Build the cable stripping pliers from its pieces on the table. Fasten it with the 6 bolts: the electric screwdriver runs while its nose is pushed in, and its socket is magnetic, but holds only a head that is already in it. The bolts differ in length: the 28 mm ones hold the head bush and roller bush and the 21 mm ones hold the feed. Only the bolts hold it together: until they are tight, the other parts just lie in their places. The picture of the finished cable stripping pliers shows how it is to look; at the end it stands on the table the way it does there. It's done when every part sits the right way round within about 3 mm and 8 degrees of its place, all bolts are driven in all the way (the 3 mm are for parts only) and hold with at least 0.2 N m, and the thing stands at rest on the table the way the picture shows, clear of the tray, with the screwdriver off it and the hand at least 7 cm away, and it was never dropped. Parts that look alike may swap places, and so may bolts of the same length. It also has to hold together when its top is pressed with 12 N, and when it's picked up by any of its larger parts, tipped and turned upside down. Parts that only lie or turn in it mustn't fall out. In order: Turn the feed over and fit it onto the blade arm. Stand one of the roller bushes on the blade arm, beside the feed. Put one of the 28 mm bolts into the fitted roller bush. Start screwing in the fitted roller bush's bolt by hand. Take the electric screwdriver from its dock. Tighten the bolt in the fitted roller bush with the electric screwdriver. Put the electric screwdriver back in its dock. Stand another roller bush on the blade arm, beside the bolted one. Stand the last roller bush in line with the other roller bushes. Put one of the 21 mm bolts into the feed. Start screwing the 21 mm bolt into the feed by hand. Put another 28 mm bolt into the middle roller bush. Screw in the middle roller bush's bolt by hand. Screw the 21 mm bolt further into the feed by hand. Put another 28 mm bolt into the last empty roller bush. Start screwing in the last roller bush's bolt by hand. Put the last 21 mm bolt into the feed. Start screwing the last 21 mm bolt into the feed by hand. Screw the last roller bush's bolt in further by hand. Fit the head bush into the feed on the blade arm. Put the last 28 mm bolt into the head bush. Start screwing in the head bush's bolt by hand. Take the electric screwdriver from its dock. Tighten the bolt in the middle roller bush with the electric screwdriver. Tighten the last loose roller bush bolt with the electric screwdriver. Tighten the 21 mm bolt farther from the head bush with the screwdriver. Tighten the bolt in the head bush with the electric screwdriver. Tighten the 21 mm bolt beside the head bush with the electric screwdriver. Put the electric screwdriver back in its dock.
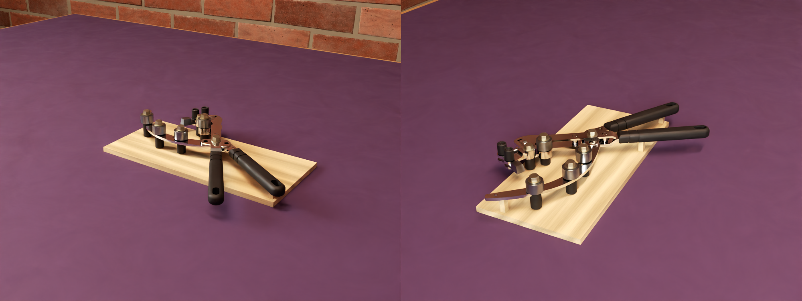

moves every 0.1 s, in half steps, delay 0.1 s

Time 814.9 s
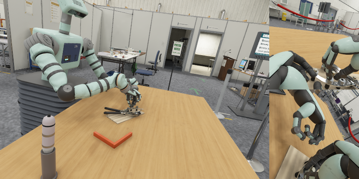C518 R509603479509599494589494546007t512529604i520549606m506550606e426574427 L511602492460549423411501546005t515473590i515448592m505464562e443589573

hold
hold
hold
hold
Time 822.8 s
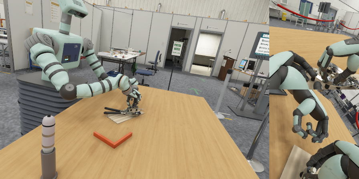C518 R510606479499600500589501546011t513528604i520552605m505552605e428573428 L511602492460549423411501546005t515473590i515448592m505464562e443589573

R499496499
R501498499t499502500
Rt499503500
R500498503t500504499
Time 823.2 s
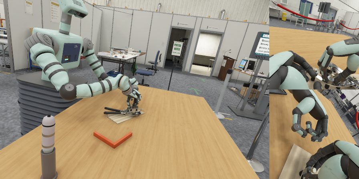C518 R510606479499600500589501546011t513528604i520551605m505552605e428573428 L511602492460549423411501546005t515473590i515448592m505464562e443589573

Rt500503499m500499500
R497496503t500502499i500499500
R497496503t500501500
R497498503
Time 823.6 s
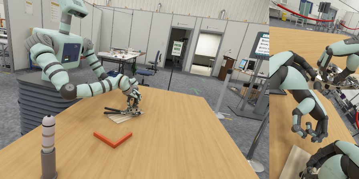C518 R510606479499600500589501546012t512527604i520551605m505552605e428573429 L511602492460549423411501546005t515473590i515448592m505464562e443589573

R496498502m500499500
R496498499t500501500i500500501
hold
R497496497
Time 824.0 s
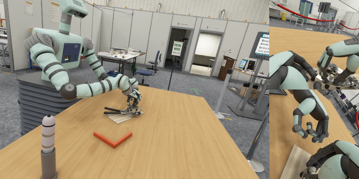C518 R510606479499600500589501546012t512527604i520552606m505552605e428573429 L511602492460549423411501546005t515473590i515448592m505464562e443589573

R500496497i500499499m501500500
hold
Ri500500499
R500496503
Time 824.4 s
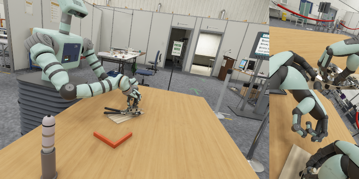C518 R510606479499600500589501546012t512527605i520551605m506552605e428573428 L511602492460549423411501546005t515473590i515448592m505464562e443589573

Rt501500500m499500500
hold
hold
R496496499
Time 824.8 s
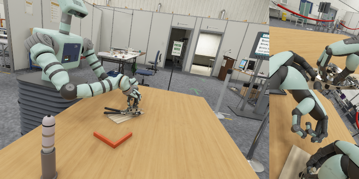C518 R510606479499600500589501546013t513527605i520552605m505552605e429573429 L511602492460549423411501546005t515473590i515448592m505464562e443589573

hold
R497498500
Rt500499500i500501500m500501500
Rt500498500i500502500m500502500
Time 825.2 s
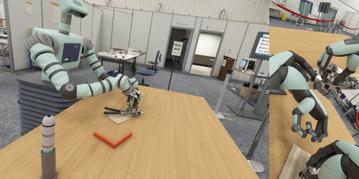C518 R510606479499600500589501546013t513526605i520552605m505552605e428573429 L511602492460549423411501546005t515473590i515448592m505464562e443589573

R499496501t500497500i500503500m500503500
Rt500496500i500504500m500504500
hold
hold
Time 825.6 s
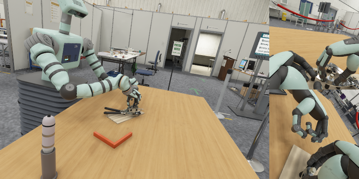C518 R510606479499600500589501546021t513522605i520556605m505556605e428573429 L511602492460549423411501546005t515473590i515448592m505464562e443589573

R497496500
R497494500
R497490500
R496484499
R496482499
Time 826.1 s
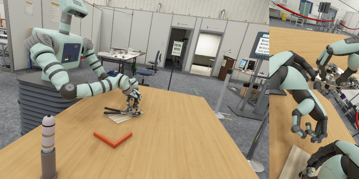C518 R510605479499600500589501546022t513522605i520557605m505557605e428573428 L511602492460549423411501546005t515473590i515448592m505464562e443589573

R499486499
R500490500
R499494501
hold
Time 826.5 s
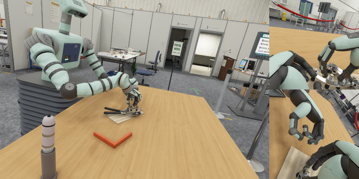C518 R510603479499600500589501546022t513522605i520557605m505557605e429572428 L511602492460549423411501546005t515473590i515448592m505464562e443589573

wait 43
Rt500503500i500499500m500498500
R499496501t500504499
R499496501500498500500t501514496i499494499m500494498
R499498501500484500500t502525490i498488497m500488495
R499498501500468500500t504531484i498484494m499485492
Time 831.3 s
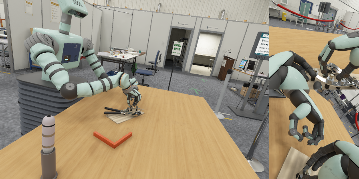C518 R510603479499600500588501548010t513530603i520553605m505553604e429571428 L511602492460549423411501546005t515473590i515448592m505464562e443589573

R499496501500448500500t503523488m499488494
R499496499500430500500t502513494i499492497m500491496
R499496499500422500500t500501501i499496499m501501502
R500496500501420501500t499477510i501508504m501512507
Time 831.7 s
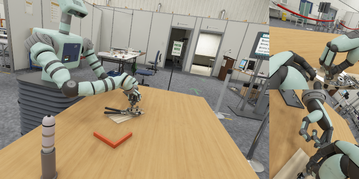C518 R510603479499600499558502581000t514550595i519544602m504540599e434566428 L511602492460549423411501546005t515473590i515448592m505464562e443589573

R499496501501420501500m501513506
R497498500499518499500t499477508m501511505
Rt499489503i500504501m501509504
Rt499497500m501505502
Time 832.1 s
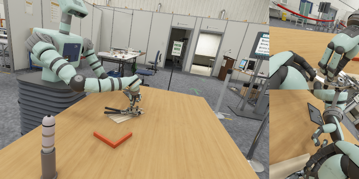C518 R511603480499600498544502590013t513527604i520552605m505552605e435564429 L512603492460549423411501546005t515473590i515448592m505464562e443589573

Ri500501500m500501500
Rm500499499
Ri500499500m500498499
hold
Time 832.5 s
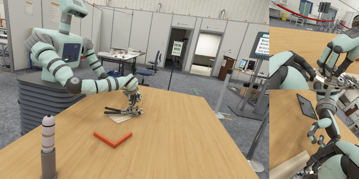C518 R510603480499600499545502589015t512526604i520553606m506554606e435565429 L512602492460549423411501546005t515473590i515448592m505464562e443589573

R497498500500492500500
R497498500500480500500
R499496501500474500500
R499496501501472501500
